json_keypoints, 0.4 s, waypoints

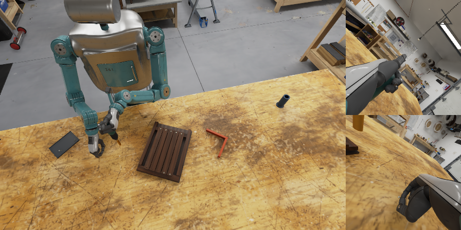R 539 -141 15, 5 14 -99, 94 -33 0, 0, tips 18 39 106, 19 52 108, 7 43 69. L 589 -69 328, 51 -86 6, -86 -52 -4, 0, tips 65 -95 80, 22 -33 67, 5 -29 64. Base. Camera 965 223 961, -54 6 -84, 14 99 -3
{"right": {"points": [532.8, -158.1, 133.6, 529.5, -137.6, 15.0, 548.4, -144.2, 15.0], "thumb": [18.2, 39.3, 106.1], "index": [19.0, 52.3, 107.7], "middle": [6.6, 43.5, 69.4]}, "left": {"points": [527.4, 34.2, 320.6, 580.5, -73.7, 327.1, 597.6, -63.4, 328.0], "thumb": [64.7, -95.4, 79.9], "index": [21.7, -32.6, 67.0], "middle": [5.0, -28.7, 63.5]}, "base": [0.0, 0.0, 0.000]}

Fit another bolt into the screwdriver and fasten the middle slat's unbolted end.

{"right": {"points": [528.0, -162.0, 151.4, 527.3, -129.0, 35.6, 546.3, -135.3, 35.4], "thumb": [17.6, 41.0, 105.4], "index": [19.1, 51.0, 106.8], "middle": [6.6, 43.7, 68.7]}, "left": {"points": [519.0, 34.3, 333.0, 563.4, -77.5, 338.7, 581.2, -68.6, 339.5], "thumb": [64.5, -96.1, 80.1], "index": [22.3, -35.8, 62.3], "middle": [5.3, -34.3, 57.5]}, "base": [0.0, 0.5, 0.000]}
